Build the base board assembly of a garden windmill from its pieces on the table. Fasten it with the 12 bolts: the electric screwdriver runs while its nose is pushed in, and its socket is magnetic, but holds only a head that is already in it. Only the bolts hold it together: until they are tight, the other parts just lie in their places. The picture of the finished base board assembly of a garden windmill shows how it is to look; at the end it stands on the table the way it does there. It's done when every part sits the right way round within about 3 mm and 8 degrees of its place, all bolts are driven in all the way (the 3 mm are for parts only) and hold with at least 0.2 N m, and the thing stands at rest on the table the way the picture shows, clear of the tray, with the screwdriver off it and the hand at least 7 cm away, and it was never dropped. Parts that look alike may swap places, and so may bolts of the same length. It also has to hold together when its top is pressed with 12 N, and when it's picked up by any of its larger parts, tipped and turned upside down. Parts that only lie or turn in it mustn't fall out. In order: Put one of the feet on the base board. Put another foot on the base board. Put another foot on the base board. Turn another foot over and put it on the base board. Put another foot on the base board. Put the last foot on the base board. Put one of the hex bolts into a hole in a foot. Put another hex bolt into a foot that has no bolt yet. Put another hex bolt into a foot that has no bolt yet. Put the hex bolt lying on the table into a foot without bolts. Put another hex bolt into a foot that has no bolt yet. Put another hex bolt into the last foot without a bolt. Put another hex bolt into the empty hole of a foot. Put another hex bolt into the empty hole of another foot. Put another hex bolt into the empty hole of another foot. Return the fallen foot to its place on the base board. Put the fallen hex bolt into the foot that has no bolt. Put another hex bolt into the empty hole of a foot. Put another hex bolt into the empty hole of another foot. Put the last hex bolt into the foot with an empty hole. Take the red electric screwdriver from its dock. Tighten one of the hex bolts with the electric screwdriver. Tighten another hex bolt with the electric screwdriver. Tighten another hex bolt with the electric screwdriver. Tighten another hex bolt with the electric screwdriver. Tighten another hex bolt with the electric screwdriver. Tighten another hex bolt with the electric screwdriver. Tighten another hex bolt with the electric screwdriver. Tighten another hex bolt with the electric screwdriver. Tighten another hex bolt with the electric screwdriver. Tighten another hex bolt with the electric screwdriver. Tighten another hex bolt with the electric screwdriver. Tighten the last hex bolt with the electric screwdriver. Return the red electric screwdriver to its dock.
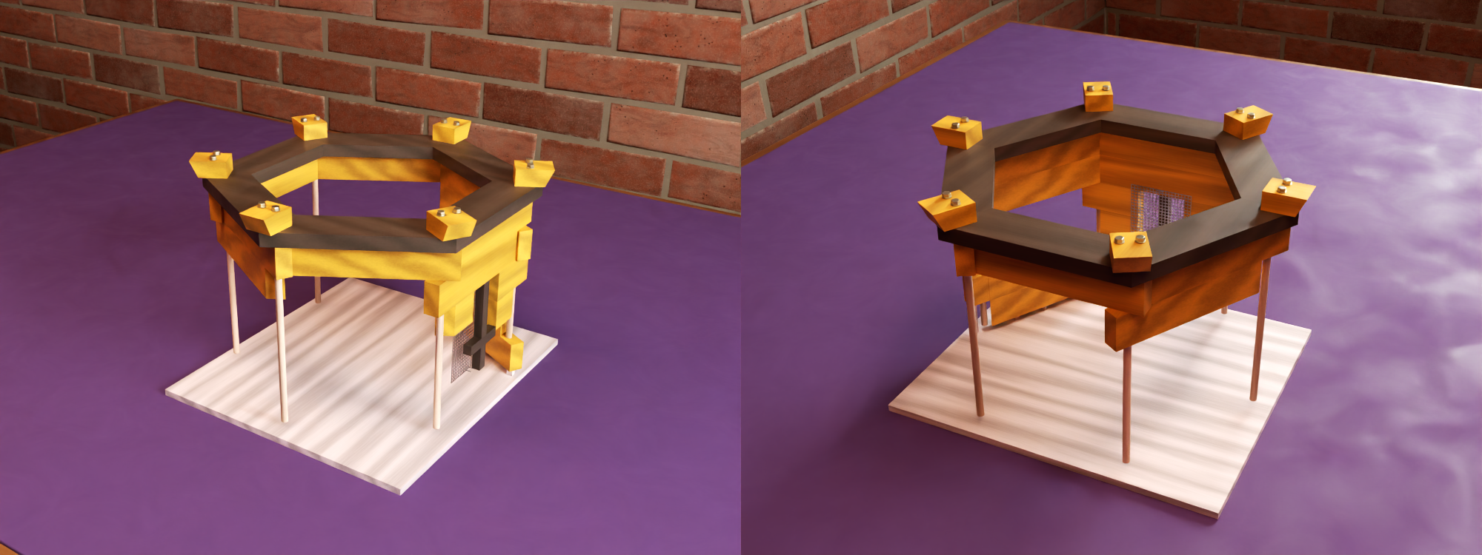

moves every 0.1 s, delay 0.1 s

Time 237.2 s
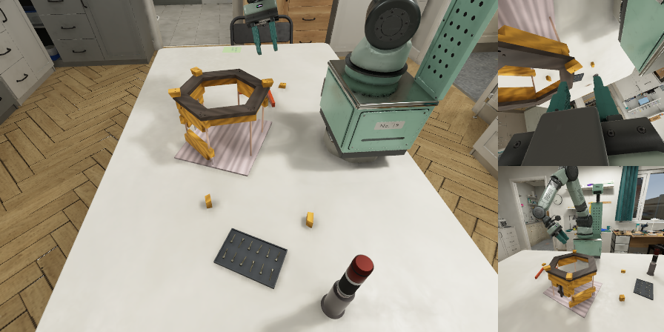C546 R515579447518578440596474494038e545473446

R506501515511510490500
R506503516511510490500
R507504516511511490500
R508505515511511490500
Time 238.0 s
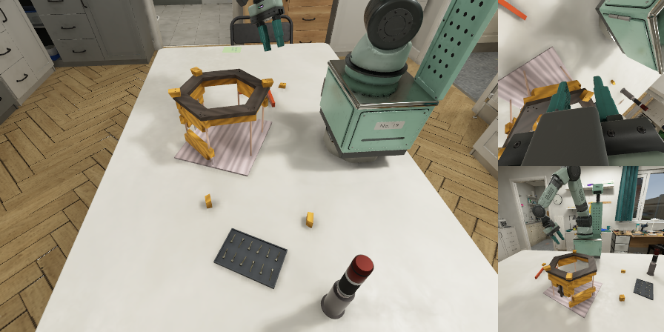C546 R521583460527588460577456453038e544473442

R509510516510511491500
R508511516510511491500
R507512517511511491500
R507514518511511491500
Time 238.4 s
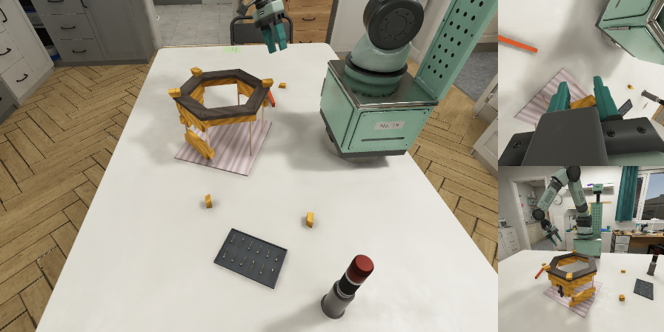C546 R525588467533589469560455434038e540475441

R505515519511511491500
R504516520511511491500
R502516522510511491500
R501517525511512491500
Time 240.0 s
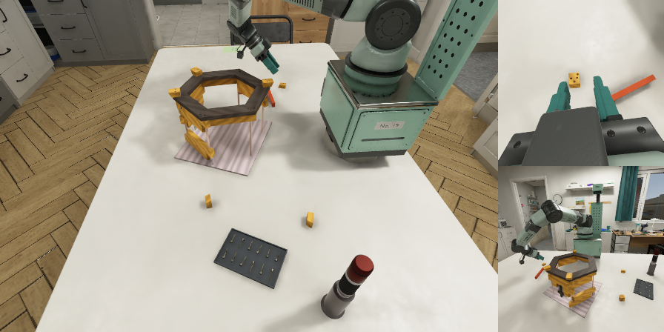C546 R530628516566573484481495402038e505532462

R507519507503505497500
R505515504
R503508501
R501503500
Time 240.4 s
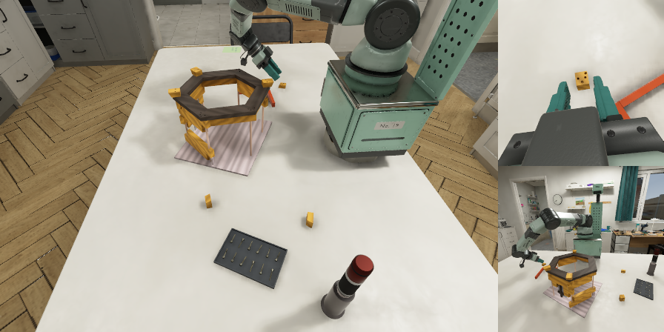C546 R533636518568571482475500403038e505542466

hold
hold
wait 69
R503505500
R506510499
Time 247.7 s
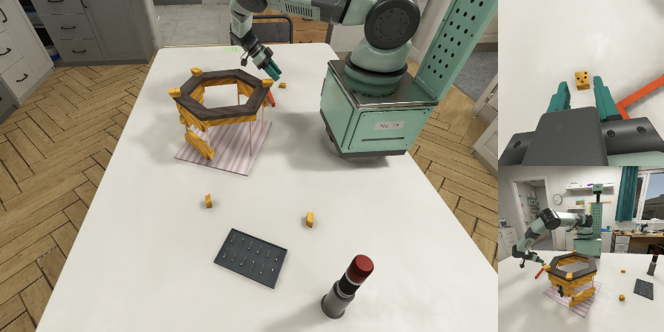C546 R533636518568571483476500403038e505543466

R509514498
R510515497
R509513497
R507510498
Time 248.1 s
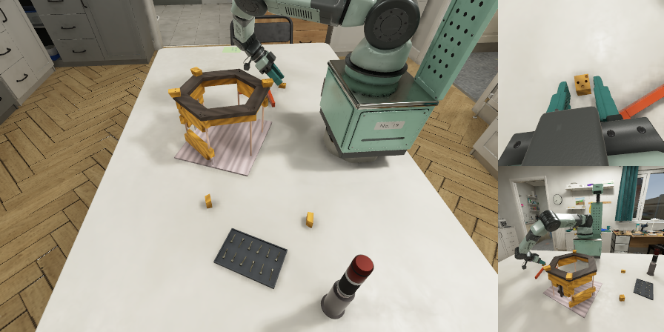C546 R537641518568571483475500403038e505546467

R504505498
hold
R500500500
R500500500500500500462
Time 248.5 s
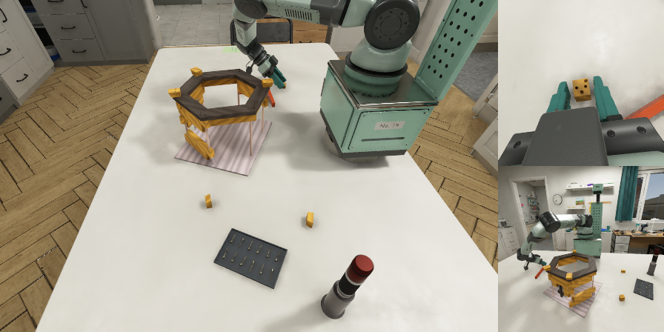C546 R539644517568571483475500403038e505547467

hold
hold
hold
hold
hold
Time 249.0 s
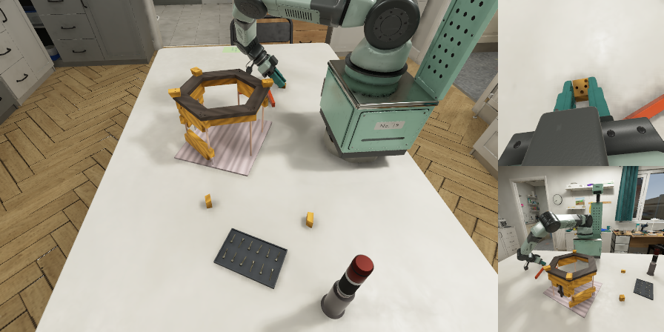C546 R539644517568571483475500403023e505547467

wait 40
R500495501
R500488501
R501485500499499503500
R502486499498497508500
R504489499496496513500
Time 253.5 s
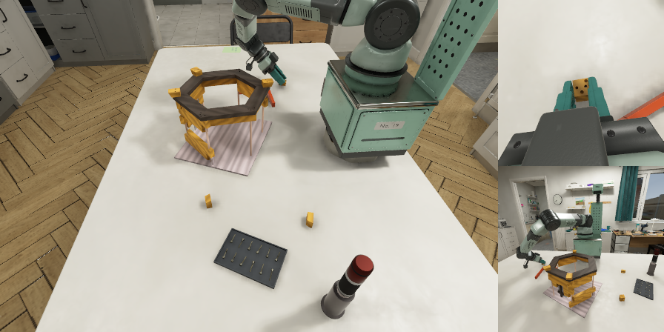C546 R539640517567572483476499403023e506543466

R506491500495495515500
R507493500495494516500
R506495499495493516500
R506496500494493517500
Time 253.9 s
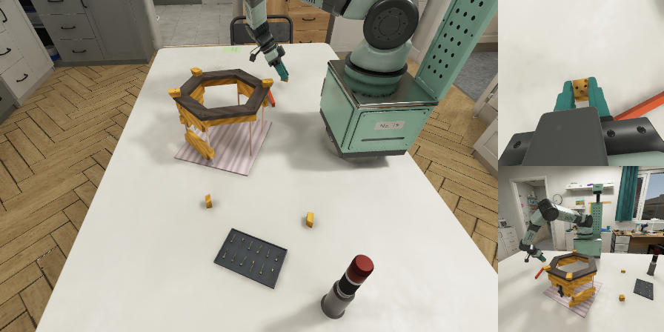C546 R541636517552584483485489402023e511528470

R506496501494493516500
R507497501495493516500
R508499500495493516500
R508500500495493516500
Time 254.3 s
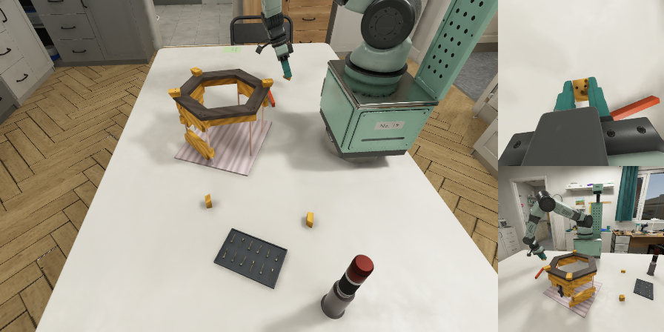C546 R544634517532593480500479402023e522515479

R508500500495492516500
R508500500495492516500
R508501499495492516500
R507502498495492516500e543492525
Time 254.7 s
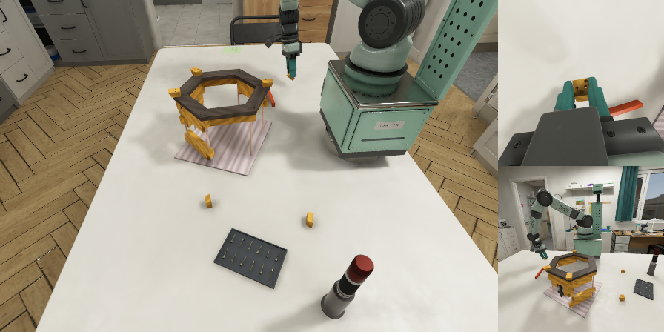C546 R548634517511596476518474405023e537507490

R508502498496492516500
R508501498496492516500
R508502497496492516500
R509504497496492516500
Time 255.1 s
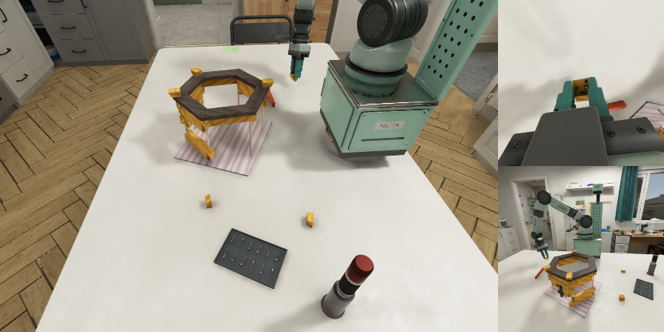C546 R551635516491595470536475410023e556505499

R508504497496492516500
R508504497496492516500
R508505497497493516500
R507506498497493517500
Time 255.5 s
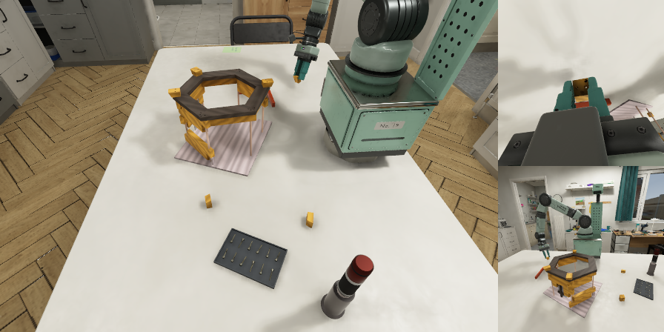C546 R555637514473589463552481417023e574509507

R507506498497493517500
R506506498497493516500
R504507499498494514500
R503508499499496512500
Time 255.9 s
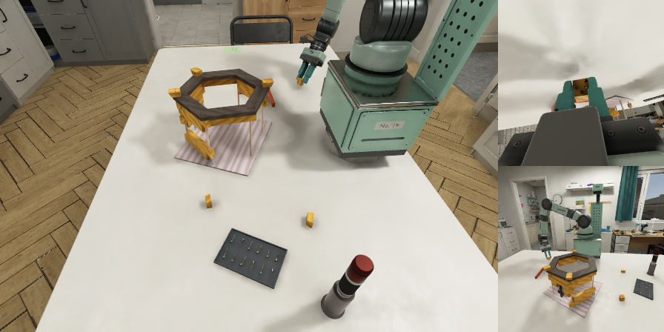C546 R557639513456578456564492424023e589517512

R503507500499497510500
R502508500499498506500
R501509500
R500506500
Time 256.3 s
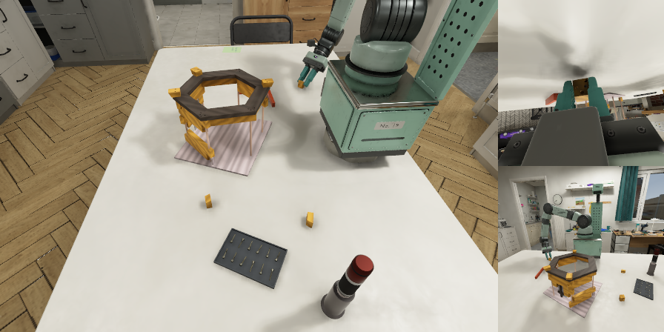C546 R559643513448570452569501427023e597525515

hold
R500501500
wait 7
R500501500500500500515
hold
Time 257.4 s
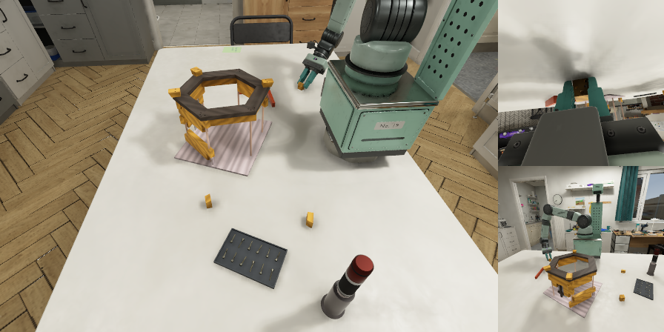C546 R559644513448570452569501427023e597526515

hold
hold
R500500500
hold
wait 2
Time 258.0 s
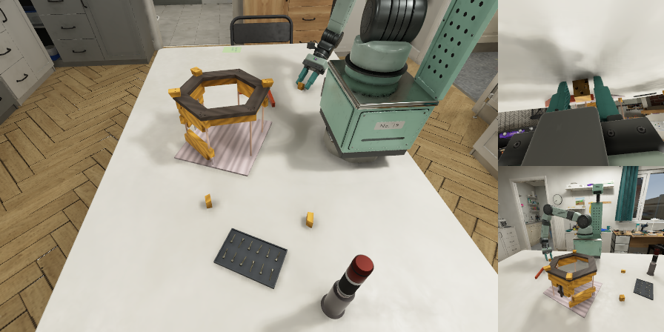C546 R559645513448570452569501427038e597526515

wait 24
R501498501
R503492503
R505487504501500499500
R504486503504499495500
R502488502507499491500
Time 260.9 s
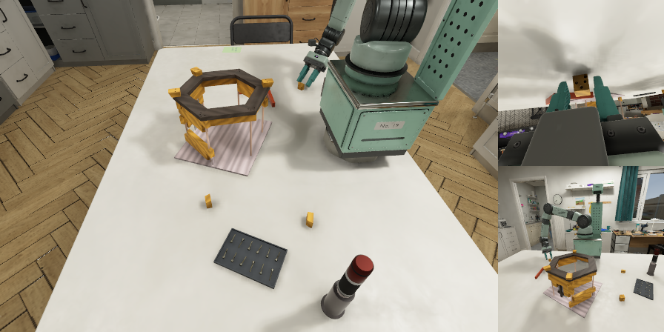C546 R560641514448571452569501427038e597523514

R500489501510500488500
R498491499512500486500
R497493498512499486500
R497494497512499486500
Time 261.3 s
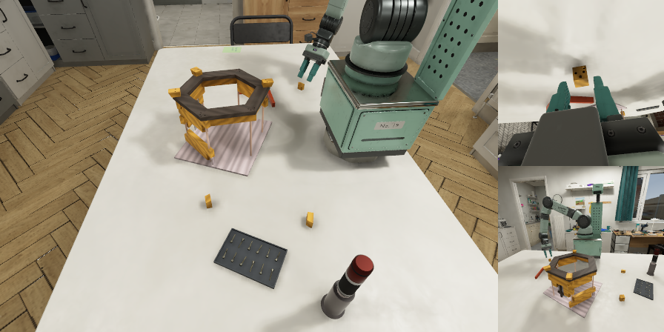C546 R560637515462585463569499428038e589510509

R497495496513500486500
R496496496513500487500
R495496496512500487500
R496497496513500486500
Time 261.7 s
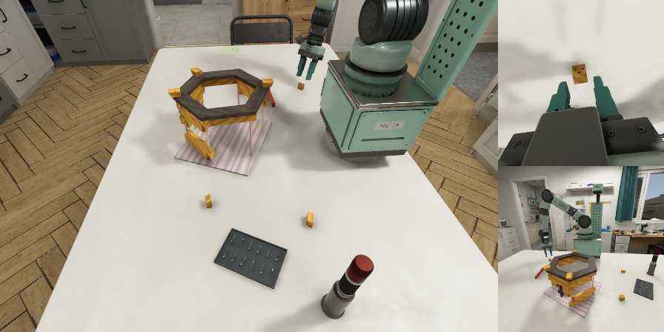C546 R559634513481596480569499428038e575500502

R496497496513500486500
R496498496513500486500
R495499496513499487500
R495500496513499487500
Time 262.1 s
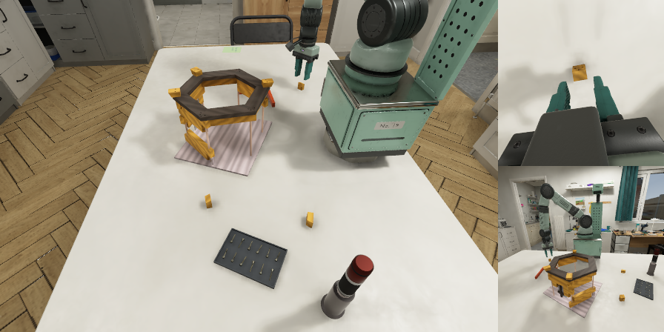C546 R557633511502600499569498427038e555495492

R496501496513500487500
R496501497513500487500
R497502497513500488500
R498502497512500489500
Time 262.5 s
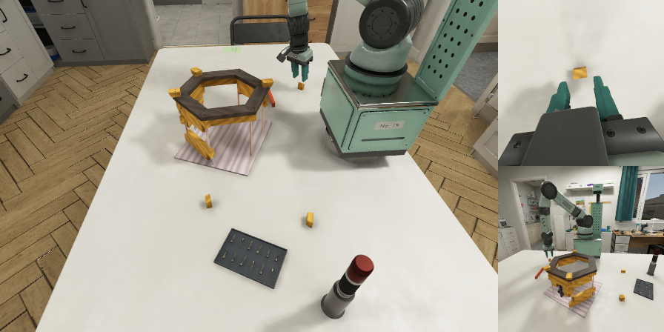C546 R555633510521596519569499427038e531499476

R499503498510500491500
R499503500508500493500
R500504500505499495500
R500505500503499497500
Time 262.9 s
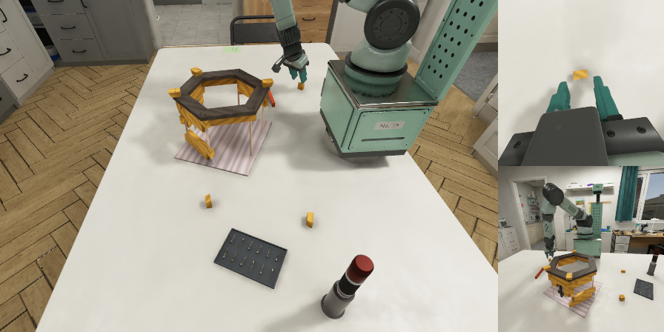C546 R554634509534588532569500427038e514509460

hold
hold
hold
hold
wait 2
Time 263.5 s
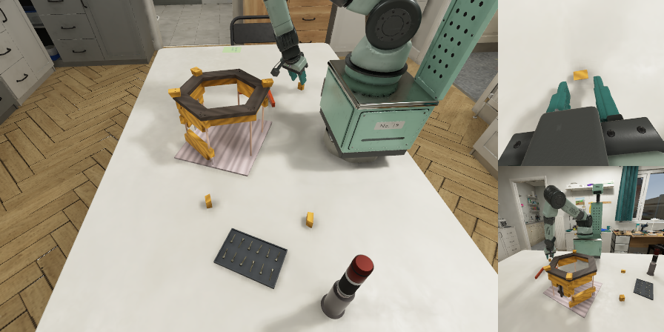C546 R554635509536587535569501428038e511513457

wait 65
R501503501
R502508502500501500500
R503513503
R503517504500501500500
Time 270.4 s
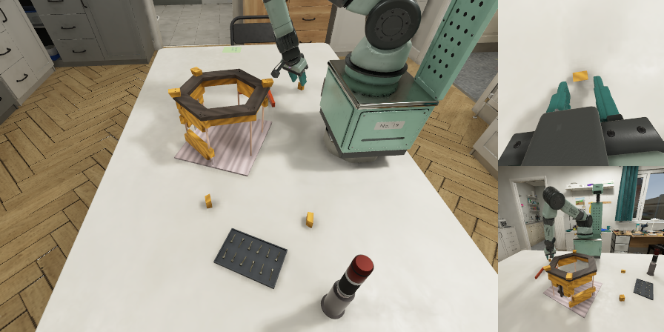C546 R555638510536586535569500427038e511514459

R503517504
R503514503
R502509502
hold
